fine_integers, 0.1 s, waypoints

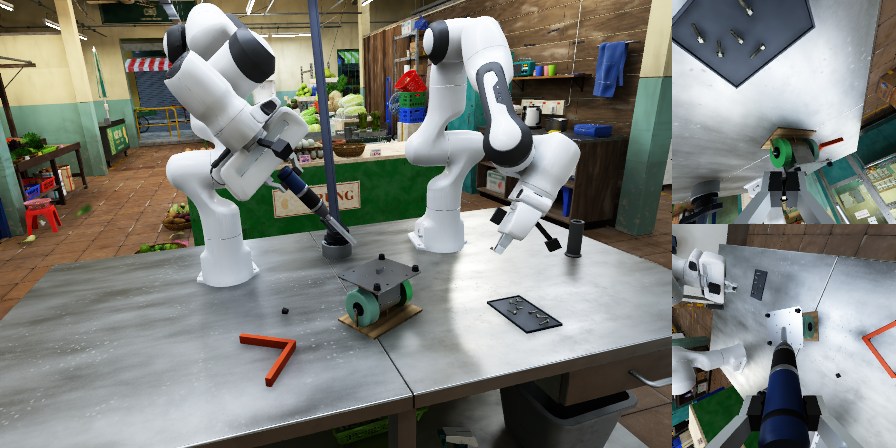R 470 -206 372, 0 64 -77, 31 -73 -61, 31. L 499 269 163, 0 -55 -84, 83 -47 30, 3. Camera 1300 -319 541, -92 23 -31, 25 97 -5
46973,-20601,37243,-24252,-3841,-1342,3133,49894,26876,16316,23026,12280,-3667,270

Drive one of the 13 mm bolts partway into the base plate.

46983,-20584,37232,-24331,-3935,-1402,0,49455,26703,16785,21366,14759,-4707,5
